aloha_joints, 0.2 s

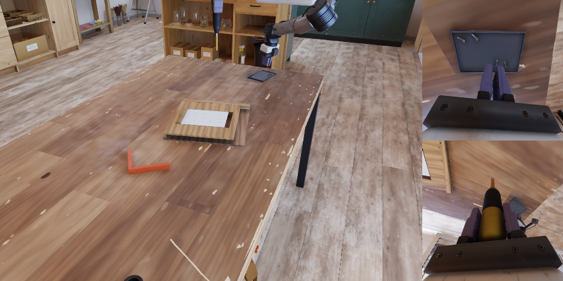R joints 89 56 -82 124 -87 97 -55, 424 -244 380, 1 0 -100, -85 -53 0, 36. L joints 70 -1 -129 122 48 -63 19, 169 -49 78, -7 -15 -99, -88 47 0, 6. Torso joints 419. Base. Camera 1942 270 650, -81 -29 -51, -34 94 0
[1.228, -0.011, -2.244, 2.122, 0.839, -1.093, 0.330, 0.07, 1.550, 0.985, -1.428, 2.160, -1.521, 1.684, -0.956, 0.38, 0.419, 0.000, 0.000, 0.000]

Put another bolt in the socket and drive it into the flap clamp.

[1.235, -0.008, -2.242, 2.118, 0.844, -1.088, 0.322, 0.09, 1.554, 0.980, -1.427, 2.148, -1.520, 1.688, -0.962, 0.00, 0.419, -0.020, 0.001, -0.031]
